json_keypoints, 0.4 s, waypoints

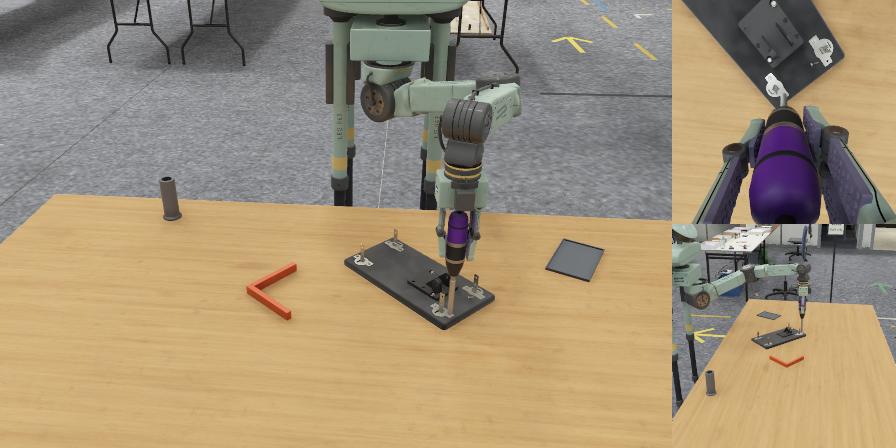R 819 143 173, 0 1 -100, -10 100 1, 36. Base. Camera 1822 23 788, -86 -9 -50, -10 100 -1
{"arm": {"points": [818.9, 142.0, 293.4, 822.0, 115.3, 173.2, 816.5, 170.6, 173.6]}, "base": [0.0, 0.0, 0.000]}

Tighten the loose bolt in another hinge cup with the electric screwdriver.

{"arm": {"points": [819.7, 141.9, 286.9, 821.2, 122.7, 166.8, 817.2, 162.9, 167.1]}}
